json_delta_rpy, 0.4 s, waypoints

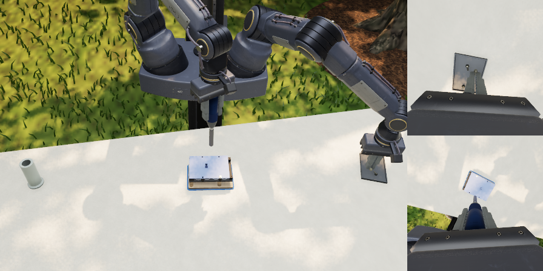R 436 42 240, -1 0 -100, 57 -82 0, 32. L 417 549 32, -9 -1 -100, -9 -100 1, 3. Base. Camera 1233 56 920, -72 -3 -69, -5 100 0

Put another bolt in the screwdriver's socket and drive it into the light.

{"right": {"position": {"x": -0.3, "y": -0.2, "z": 1.1}, "grip": 0.00}, "left": {"position": {"x": 2.7, "y": -52.8, "z": 60.5}, "rotation": {"roll": -15.0, "pitch": -5.2, "yaw": -15.4}, "grip": 0.00}, "base": {"forward": 0.0, "left": -0.1, "turn_left": 0.0}}
